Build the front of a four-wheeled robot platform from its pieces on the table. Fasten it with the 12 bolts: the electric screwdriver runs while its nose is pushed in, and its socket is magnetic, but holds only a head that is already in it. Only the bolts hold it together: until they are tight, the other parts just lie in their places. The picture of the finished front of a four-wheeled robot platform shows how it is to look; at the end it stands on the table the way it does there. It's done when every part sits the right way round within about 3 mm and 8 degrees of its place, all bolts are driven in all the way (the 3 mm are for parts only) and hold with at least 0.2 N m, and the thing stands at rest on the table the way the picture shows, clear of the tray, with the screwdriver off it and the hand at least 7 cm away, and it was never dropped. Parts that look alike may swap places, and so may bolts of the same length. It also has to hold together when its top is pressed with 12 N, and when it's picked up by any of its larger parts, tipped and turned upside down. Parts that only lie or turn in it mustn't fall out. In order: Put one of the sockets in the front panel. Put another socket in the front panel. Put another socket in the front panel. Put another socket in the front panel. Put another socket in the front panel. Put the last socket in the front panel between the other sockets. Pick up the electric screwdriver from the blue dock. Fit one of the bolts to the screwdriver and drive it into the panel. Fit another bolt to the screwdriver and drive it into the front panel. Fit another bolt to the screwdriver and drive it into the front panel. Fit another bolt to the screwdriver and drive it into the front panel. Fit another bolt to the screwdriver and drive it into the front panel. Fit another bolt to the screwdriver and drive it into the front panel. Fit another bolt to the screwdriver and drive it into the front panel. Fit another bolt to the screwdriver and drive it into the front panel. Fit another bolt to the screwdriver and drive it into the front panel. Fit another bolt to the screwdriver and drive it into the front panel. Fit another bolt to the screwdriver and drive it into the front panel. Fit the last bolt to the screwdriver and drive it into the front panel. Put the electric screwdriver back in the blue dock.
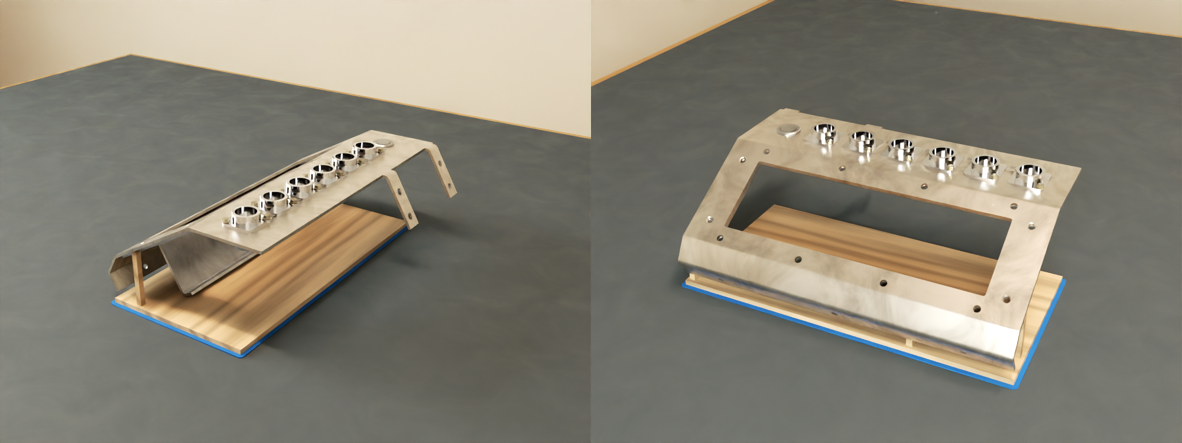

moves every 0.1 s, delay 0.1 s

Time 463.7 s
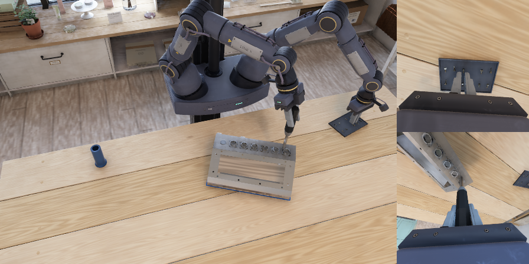C549 R585708443527593474568501574028e503640500 L676769500500600500413500451007e626655523

R499505501 L499503500500497500500
R499506501 L499503500
L499503501
L499502501
R499505500 L499501500
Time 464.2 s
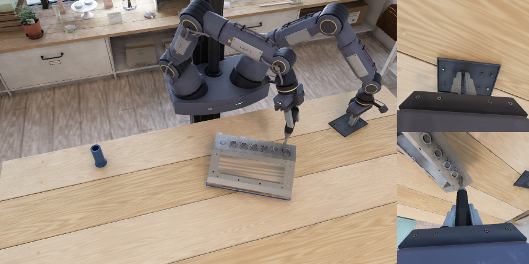C549 R585709443528592474568501574028e503640500 L675772500500600500415500447007e626656521

L499501500
hold
hold
L499500501500500500493
hold
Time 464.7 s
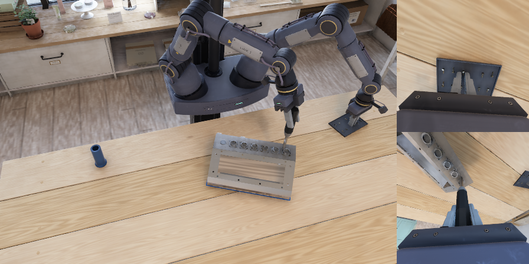C549 R585709443528593474568500574028e504641499 L675772500500600500415500447007e626657521

R499505501
hold
hold
hold
hold
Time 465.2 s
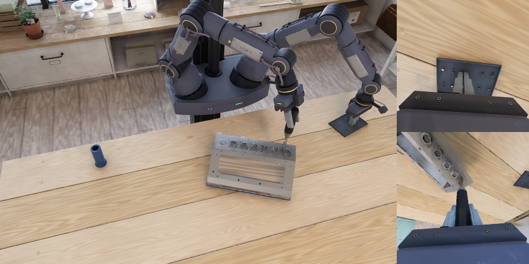C549 R585709443527593474568501574028e504641499 L675772500500600500415500447002e626657521

hold
hold
hold
R498504501
hold
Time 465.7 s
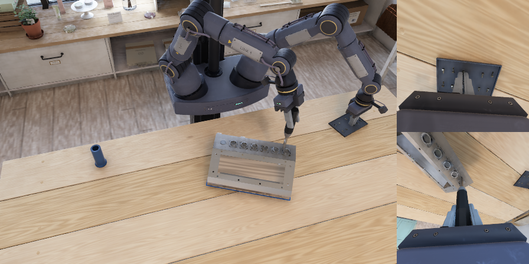C549 R585710443527593474568501574028e504641499 L675772500500600500415500447002e626657521

hold
hold
hold
hold
R499504501
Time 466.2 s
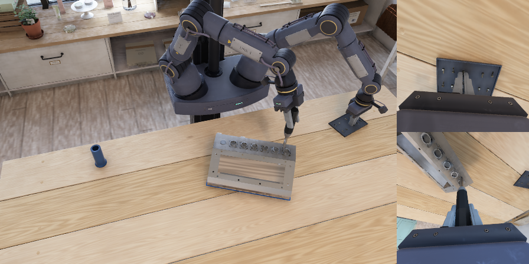C549 R585710443528592474568500574028e503640499 L675772500500600500415500447002e626657521

hold
hold
R499504500
hold
hold
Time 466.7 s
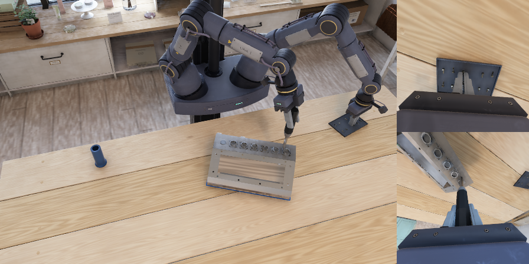C549 R585710443528593474567501574028e504641499 L675772500500600500415500447002e626657521

R499504501
hold
R499505501
hold
hold
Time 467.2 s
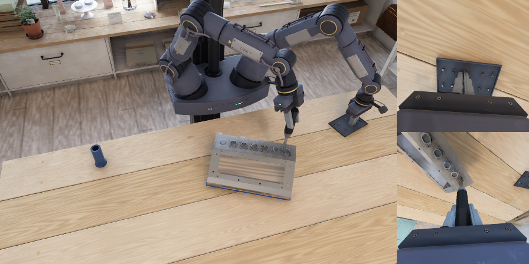C549 R585710443527593474568501574028e504641499 L675772500500600500415500447002e626657521

hold
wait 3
R499501500
R499497500
R499493501 L499498500
R499489501500500500500 L500496500
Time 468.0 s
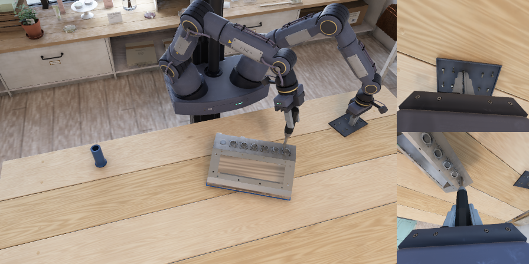C549 R585709443527593474568500574028e504641499 L675772500500600500415500447002e626657521

R498481502 L500492500
R497478502 L499489501
R497481501 L499488501
R497485500 L499488501
R497488501 L499489501
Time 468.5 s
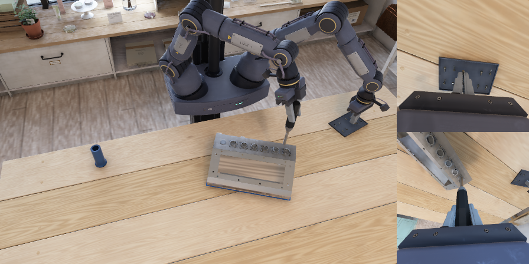C549 R585702443527593475568500574028e503640500 L676768500500600500415500447002e625655523

R497491501 L499492501
L499495501
hold
hold
hold
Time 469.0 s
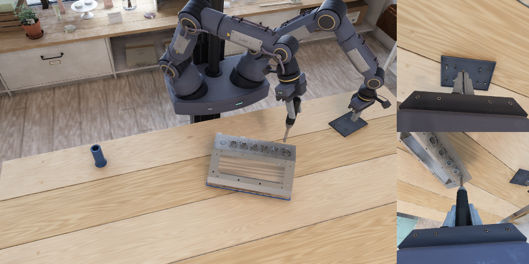C549 R584698443527593475568500574028e502639501 L676765500500600500415500447002e624653524

R499498501
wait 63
R498498501 L499497500
R497496501 L498490500
R495494502500501500500 L494482499499501500500
R491493505500502500500 L481476496497505503500
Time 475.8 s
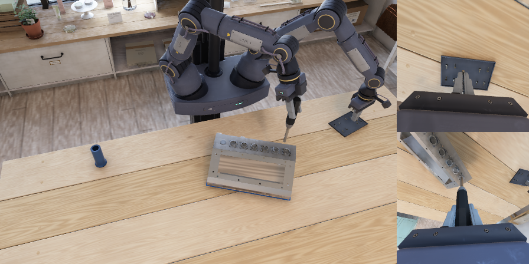C549 R584698443527593475568500574028e502639501 L676764500500600500415500447002e623652524

R487494508500504500500 L467475492496509507500
R483494509500507500500 L456478487493514510500
R481493511501509500500 L449481484490518512500
R478493513501512500500 L445483483487521514500
R476493514500513501500 L443485483484523515500
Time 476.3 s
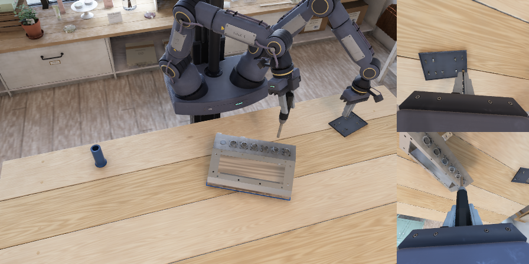C549 R577695447524593473575500567028e497636505 L658752494486599491407483466002e618643534

R476493514500513501500 L443487483481524515500
R478494513500512500500 L444489483479524514500
R480495511500511500500 L444489482477523514500
R482495510500510500500 L441489481474523514500
R485496509500507500500 L442488481472521512500
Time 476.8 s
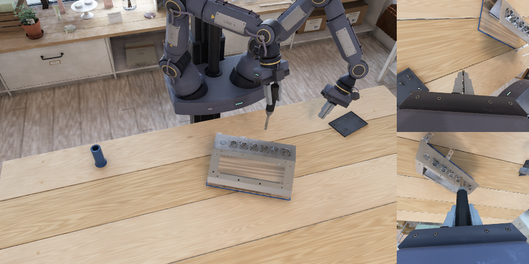C549 R566692454517593468588500547028e489631514 L627746485452584473412456519002e620641543

R486497509500506500500 L441488482470520511500
R488496508500505500500 L442488483470517510500
R490496507500503500500 L442489483470515509500
R492497505499502500500 L444489483470513508500
R494499504 L447489483472510507500
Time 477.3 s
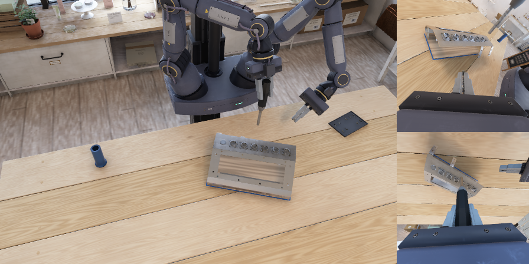C549 R560691458513593466593501538028e484630518 L596740476426552458437464569002e625645542

R497498503500501500500 L448490483474507506500
L451491484477505505500
L456492485481504504500
R499499501 L462493486486503503500
L469494489492501502500
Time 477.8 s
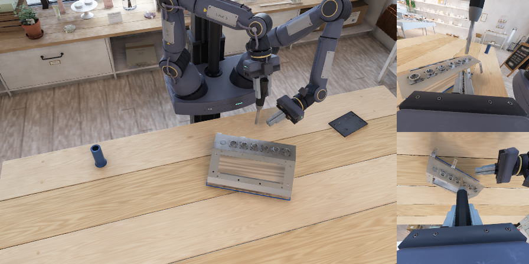C549 R558691459513593465593501536028e483630518 L569735468415523453450494586002e631654532

L474495490496500501500
L481496492
L488498494
L493499497
hold
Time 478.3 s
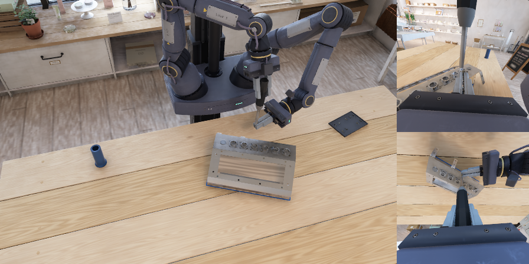C549 R558691459513593465593501536028e483630518 L557733462414517452451499587002e631657526

hold
hold
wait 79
R498500502
R498502504
R498502504
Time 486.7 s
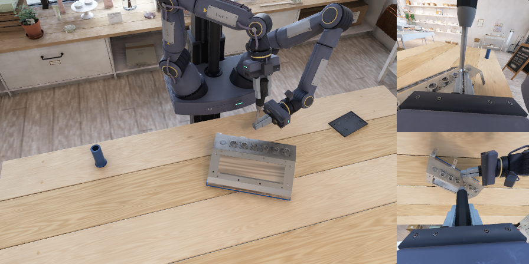C549 R558691459513593465593501536028e483630518 L557733462414517452451499587002e631658526

R498501503 L499499501
R498501501
R499501501
R499501501
hold
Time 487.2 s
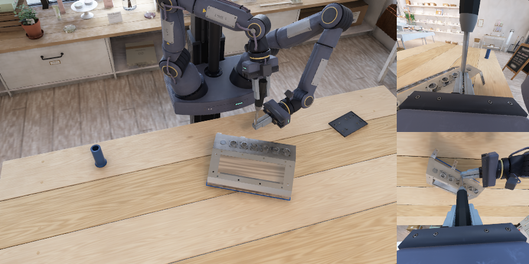C549 R558693460513593465593501536028e483629519 L557733462414517452451499587002e631658526

R498500502
R498500503
hold
R498500502
R499500501
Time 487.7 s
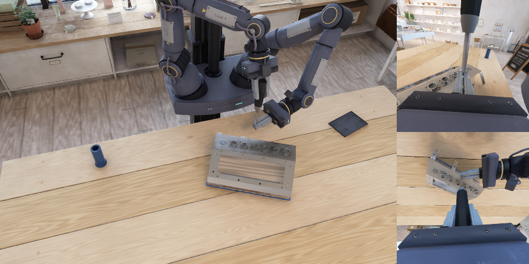C549 R558693460513593465593501536028e482629519 L557733462414517452451499587002e631658526

hold
R500500501
hold
hold
hold
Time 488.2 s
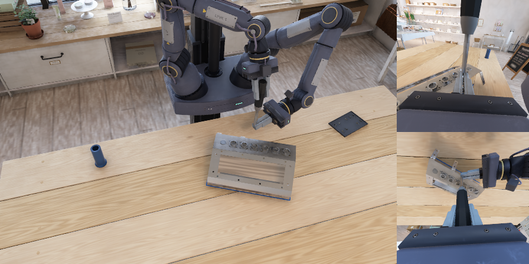C549 R558694460512593465593501536028e483629519 L557734462414518452451499587002e631658526

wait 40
L499499501500500500514
L499499501500500500507
hold
hold
hold
hold
hold
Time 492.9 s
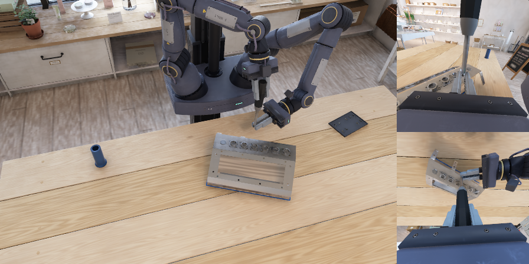C549 R558694460513593466593501536028e483629519 L557733462414517452451499587007e631657526

hold
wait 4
R499498501 L503500502
L510500507
R499497500 L519502512503500498500
R500496499 L529504517509499495500
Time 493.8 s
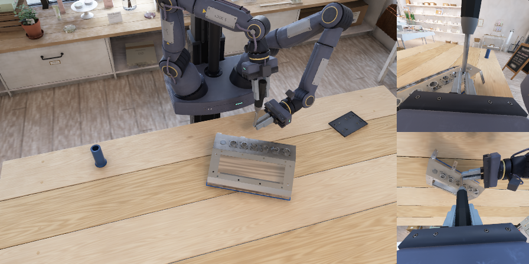C549 R558694460513593465593501536028e483629519 L559734463414518452451499587007e631657527

R503497497500499500500 L539506520517497490500
R507498494500497500500 L545508522524495486500
R509499490500496500500 L551509523530492484500
R511501487500494500500 L553511524533488482500
R514503484500492499500 L556513525535484480500
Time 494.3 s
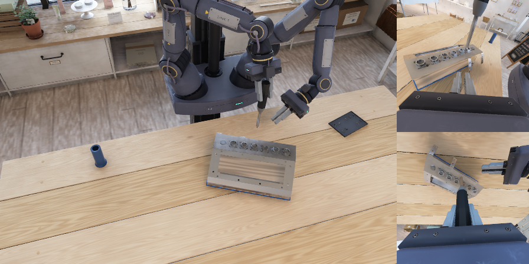C549 R561693457514593466592501540028e486630517 L580737473424549457443481580007e623643542

R516503483500491499500 L555513524534481480500
R517503482500489500500 L554513523532477481500
R518503483500488500500 L555512522528475481500
R517503483500489499500 L555511522524474482500
R516504485499490499500 L554512523521473484500
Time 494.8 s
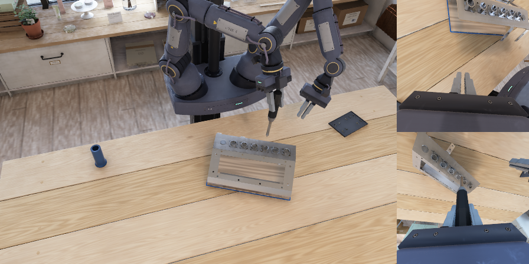C549 R570696447520593470583500556028e493634508 L611744485462590478411471535007e612636549

R515505486499491500500 L555513524518472486500
R513506488499492500500 L553512523513473488500
R511507490500494499500 L551512522510474490500
R508509492500496499500 L552512522508475491500e508508483
R505509494 L550514521506478493500
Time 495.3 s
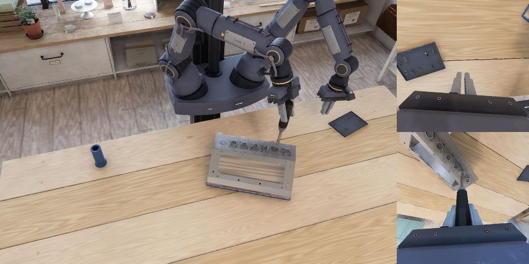C549 R578699439525593473573500568028e499639501 L640751497492599495402491481007e611637543

R502508497499499500500 L546515522503480496500
R500508500 L541516521502483497500
R499506502 L536516517501487498500
R498503501 L527517511500491499500
R498501501 L517519508500495499500
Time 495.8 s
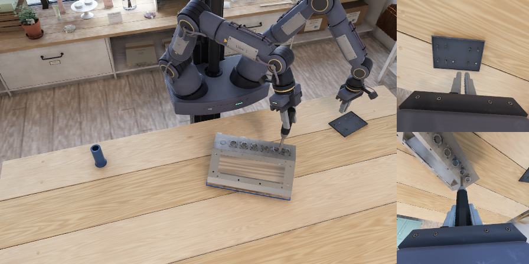C549 R580705437526593473571501570028e501640499 L665759507500600500414499448007e619644535

L509519505500498499500
L504516502
L501510500
hold
hold
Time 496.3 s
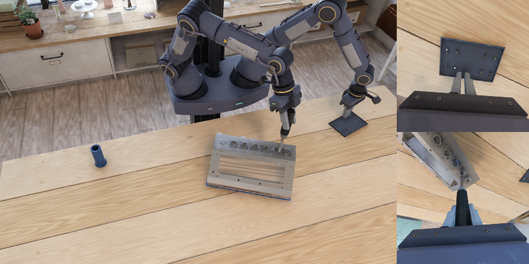C549 R579705437526593473572501570028e501640499 L670768509500600500417500444007e625650530

R499498501 L498499501
hold
hold
hold
hold
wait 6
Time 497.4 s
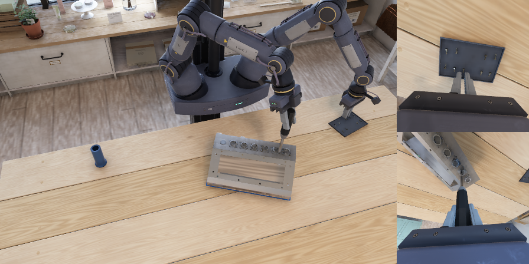C549 R580705437526593473572501570028e501640499 L670769509500600500417500444007e625650530

hold
hold
hold
hold
hold
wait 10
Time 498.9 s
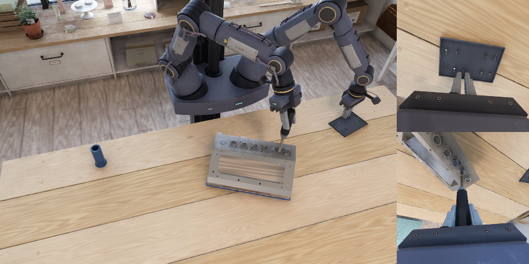C549 R580705437526593473572501570028e501640499 L670769509500600500417500444007e625650530

hold
hold
hold
hold
hold
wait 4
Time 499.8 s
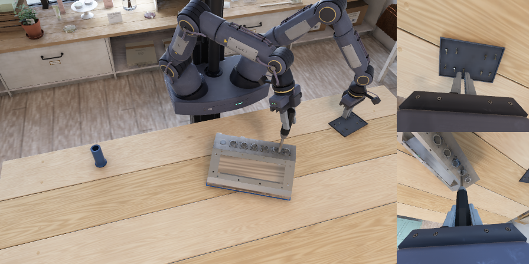C549 R580705437526593473572501570028e501640499 L670769509500600500417500444007e625650530

hold
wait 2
R499499501
R499500502
R499501502
R499501501
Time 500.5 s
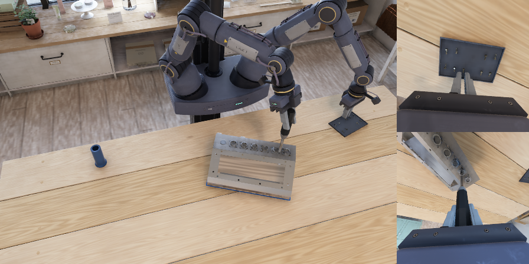C549 R580706438526593473572501570028e501640499 L670769509500600500417500444007e625650530

R499502501
R499502501
R498501500
R498501500
R498501500
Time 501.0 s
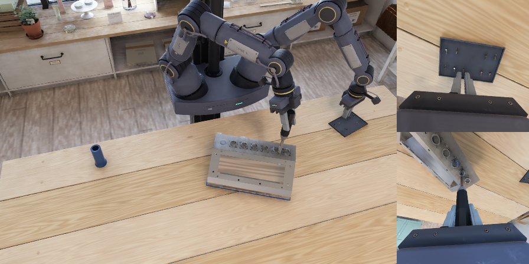C549 R580707438526593473572501570028e502640498 L670769509500600500417500444007e625650530

R498501501
R499500501
R499501501
R499498501
hold
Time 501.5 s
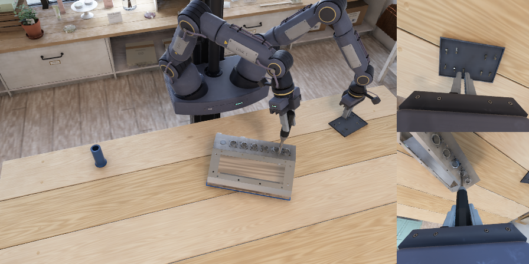C549 R580708437525593473572501570028e502640498 L670769509500600500417500444007e625650530

hold
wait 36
R498499501 L499501500
L499503500
R499499501 L499503500
R499499501 L499503500500499500500
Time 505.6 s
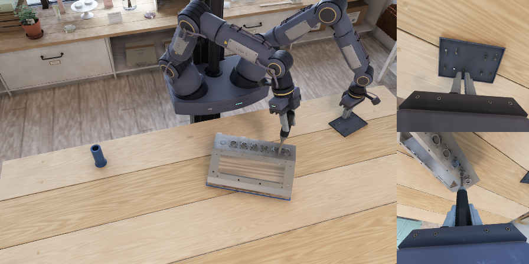C549 R580708438526593473572501570028e501640498 L670770509500600500417500444007e625650530

L499503500
R499499501 L499503500
R499500501 L499502501
L499501501
R498503501 L499501501
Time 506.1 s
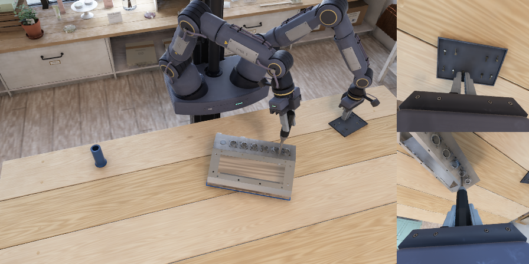C549 R580708438525593473572501570028e502640498 L670772508500600500418500443007e626651529

R498505501
R499506501
R499505500 L499499500500500500493
R499505501
R498505501
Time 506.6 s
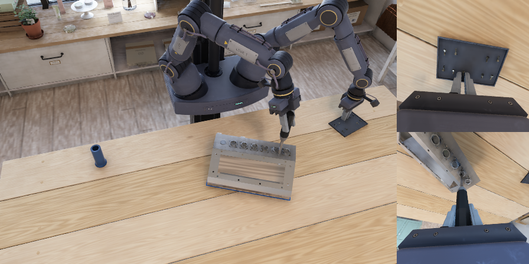C549 R580709438526593473572501570028e502640498 L670772509500600500418500443007e626652528

R498505501
hold
R499505500
hold
hold
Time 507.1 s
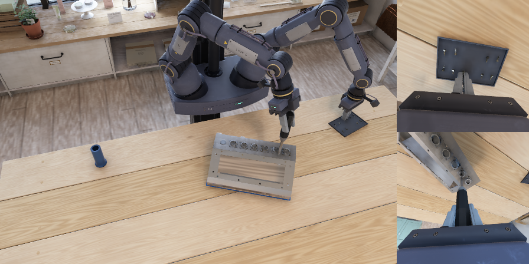C549 R580709438526593473572501570028e502640498 L670772509500600500418500443002e626652528

hold
hold
R499505501
hold
hold
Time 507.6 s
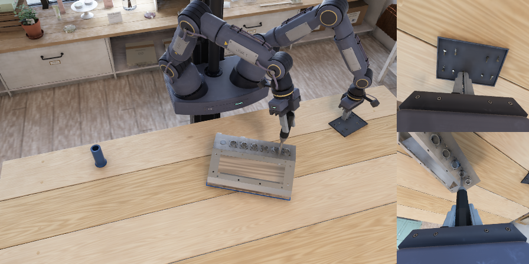C549 R580709438526593473572501570028e502641498 L670772509500600500418500443002e626652528

hold
hold
hold
R498504501
hold
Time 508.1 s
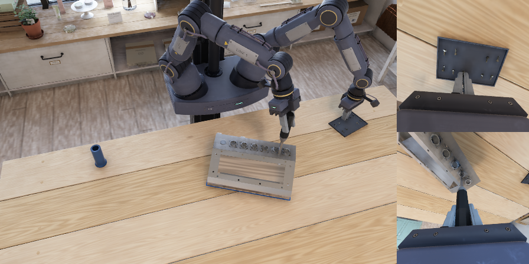C549 R580710438526593473572501570028e502641498 L670772509500600500418500443002e626652528

hold
R498505500
hold
R499505501
R499505501
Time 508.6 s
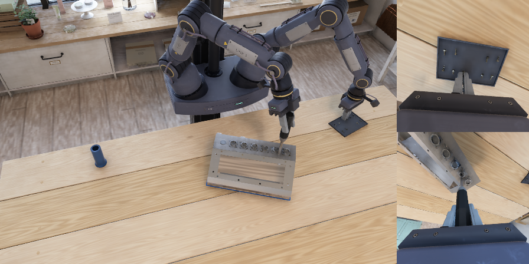C549 R580710438526593473572501570028e502640498 L670772509500600500418500443002e626652528

hold
hold
hold
hold
hold
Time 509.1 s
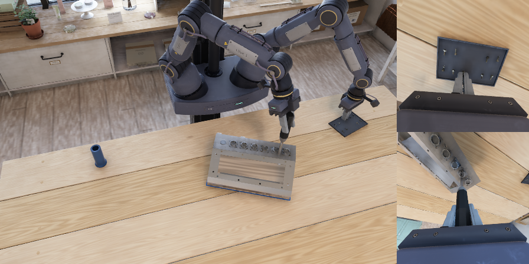C549 R580710438526593473572501570028e502640498 L670772509500600500418500443002e626652528

hold
hold
R499505501
hold
hold
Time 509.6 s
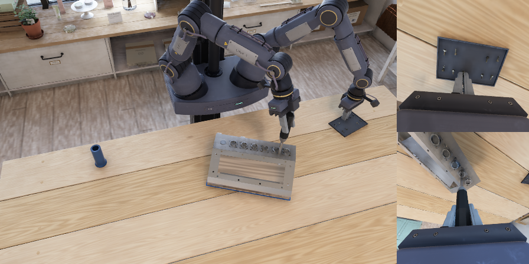C549 R580710438526593472572501570028e502641498 L670772509500600500418500443002e626652528

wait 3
R499504500
R499500501
R499496501
R499492501 L499497500
R499487501 L499495500
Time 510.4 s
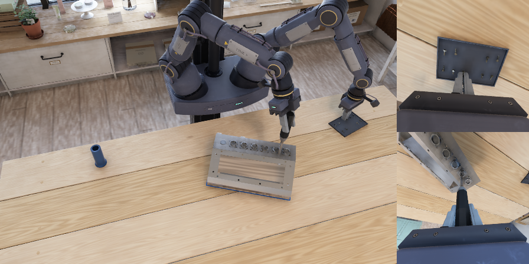C549 R580709438525593473572501570028e502640498 L670772508500600500418500443002e626652528

R498480502 L499491501
R497479503 L500489501
R498481502 L500488500
R498486502 L499489500
R498491502 L499491501
